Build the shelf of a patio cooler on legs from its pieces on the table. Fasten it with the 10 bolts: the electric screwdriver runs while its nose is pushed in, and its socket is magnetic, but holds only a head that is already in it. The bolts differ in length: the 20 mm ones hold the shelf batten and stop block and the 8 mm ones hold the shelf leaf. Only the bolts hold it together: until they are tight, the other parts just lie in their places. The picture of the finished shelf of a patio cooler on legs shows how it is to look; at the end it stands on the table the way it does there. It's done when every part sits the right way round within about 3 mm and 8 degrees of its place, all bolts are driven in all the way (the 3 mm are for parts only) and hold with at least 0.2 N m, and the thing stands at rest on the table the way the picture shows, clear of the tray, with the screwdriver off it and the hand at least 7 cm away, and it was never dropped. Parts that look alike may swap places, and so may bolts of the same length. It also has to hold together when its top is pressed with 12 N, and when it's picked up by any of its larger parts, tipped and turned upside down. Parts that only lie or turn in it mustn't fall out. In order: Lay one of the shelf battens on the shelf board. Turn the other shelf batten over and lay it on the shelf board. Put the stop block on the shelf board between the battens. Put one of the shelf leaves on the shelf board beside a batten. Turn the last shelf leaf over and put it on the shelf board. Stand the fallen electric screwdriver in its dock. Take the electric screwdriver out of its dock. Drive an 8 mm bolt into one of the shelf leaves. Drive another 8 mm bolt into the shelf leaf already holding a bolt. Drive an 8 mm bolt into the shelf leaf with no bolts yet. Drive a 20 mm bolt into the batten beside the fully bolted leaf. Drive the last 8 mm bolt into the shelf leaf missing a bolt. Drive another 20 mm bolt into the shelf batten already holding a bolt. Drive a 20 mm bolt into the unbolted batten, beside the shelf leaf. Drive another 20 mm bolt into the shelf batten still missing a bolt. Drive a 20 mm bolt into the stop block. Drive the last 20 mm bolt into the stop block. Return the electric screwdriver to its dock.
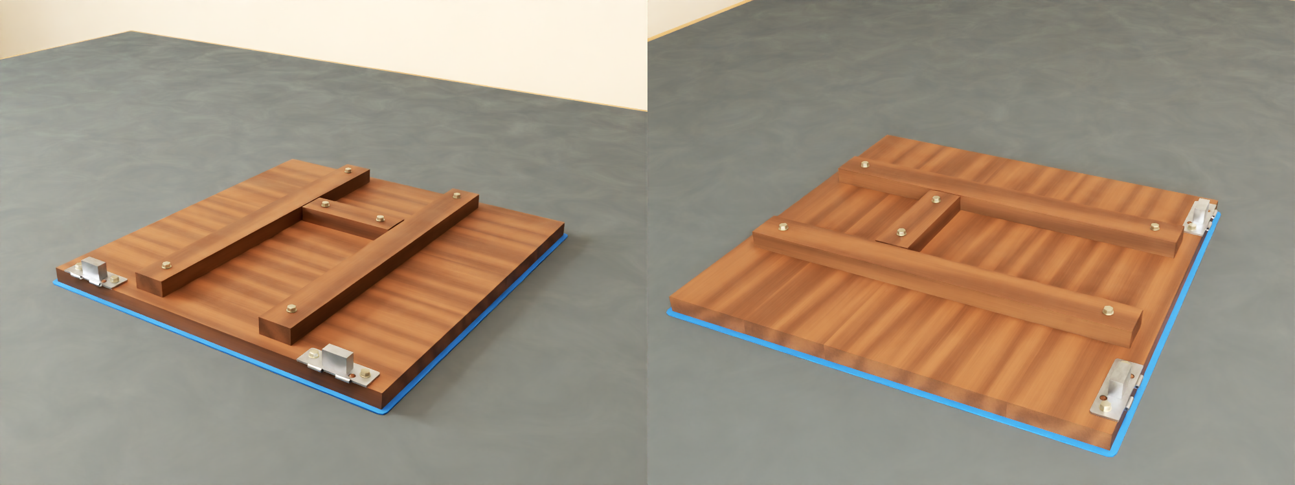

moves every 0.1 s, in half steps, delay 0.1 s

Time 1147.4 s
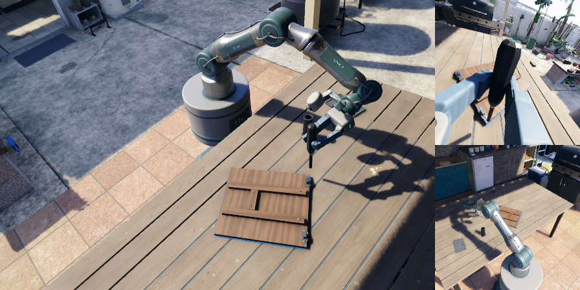C546 R544703438415535461458499591029e532640518

R502506544490524476500
R507508552492526475500
R510508556496528476500
R516508558498530475500
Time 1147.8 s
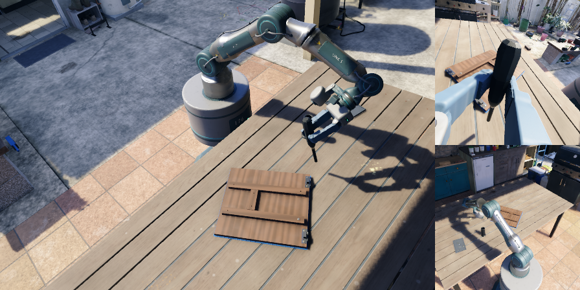C546 R545705447417548473474509596029e531637520

R518508559499532477500
R521508561499532479500
R522508560501532478500
R524508559501532478500
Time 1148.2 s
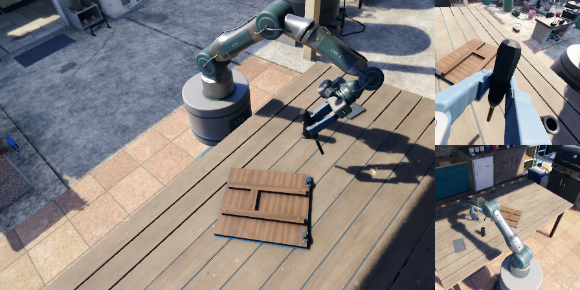C546 R549707459421561490498513599029e530635522

R527508561500534481500
R530506564501534485500
R532506563503534484500
R536506562503536484500
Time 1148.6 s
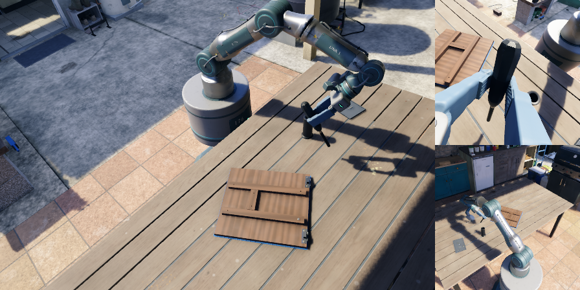C546 R555710472430571508523512597029e530633523

R537506559504536486500
R539506559504536488500
R539502559505536490500
R539498559505536490500
